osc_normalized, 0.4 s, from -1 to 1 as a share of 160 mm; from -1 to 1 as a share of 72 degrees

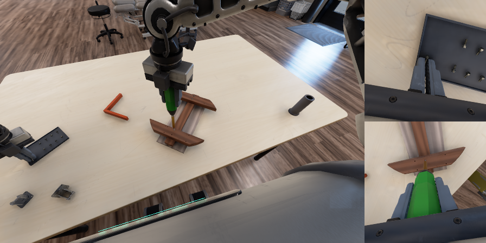R 388 -58 220, 0 0 -100, -63 -78 0, 33. L 429 504 17, -9 11 -99, 62 -77 -14, 4. Base. Head -15 55. Camera 110 -19 506, 55 -15 -82, -26 -97 0

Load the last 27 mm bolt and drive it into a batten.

[0.003, -0.012, -0.002, 0.000, 0.000, 0.000, 0.99, 0.010, 0.010, -0.017, -0.065, -0.053, 0.000, 0.87, 0.000, 0.000, 0.000, 0.000, 0.000]
